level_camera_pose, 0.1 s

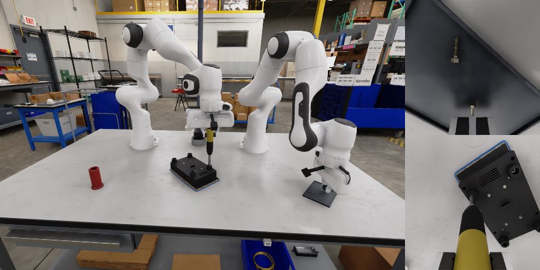R 34 272 766, 0 100 0, -99 0 -11, 30. L 513 461 648, 0 100 0, 9 0 100, 6. Camera 487, 0 34 94, 100 -1 0
R509568441500600500401500489030 L628615412500600500509500600006

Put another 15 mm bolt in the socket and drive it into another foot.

R508570442500600500401500489001 L628617412500600500509500600009
